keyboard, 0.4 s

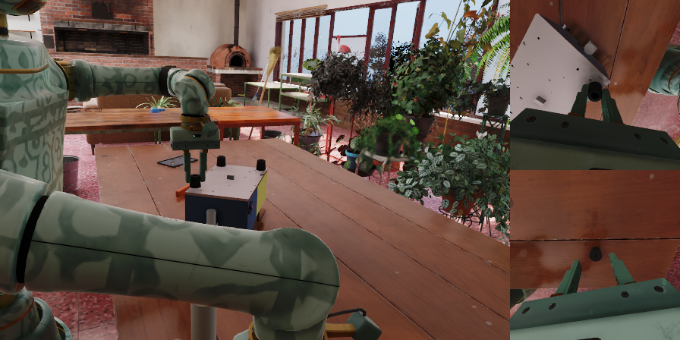R 39 386 284, 0 100 1, 58 0 -81, 52. L -134 294 893, 0 100 0, -95 0 -32, 24. Base. Camera 459, 1 29 96, 100 -4 0

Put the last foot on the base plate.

L> d3 f6 s1 x24
